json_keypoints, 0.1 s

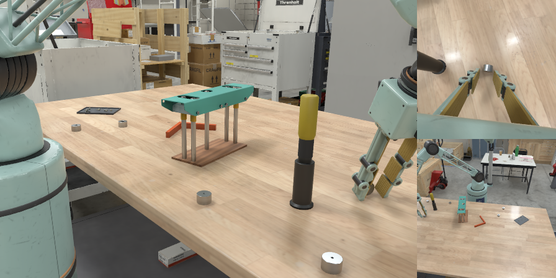R 279 -745 29, 32 23 -92, 58 -82 0, 44. Base. Camera -567 -690 371, 90 33 -30, 35 -94 0
{"arm": {"points": [240.6, -772.2, 139.5, 260.3, -719.1, 29.0, 297.3, -771.2, 29.0]}, "base": [0.0, 0.0, 0.000]}

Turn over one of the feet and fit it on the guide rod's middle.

{"arm": {"points": [240.9, -773.1, 139.5, 272.1, -736.2, 29.0, 286.0, -755.7, 29.0]}}
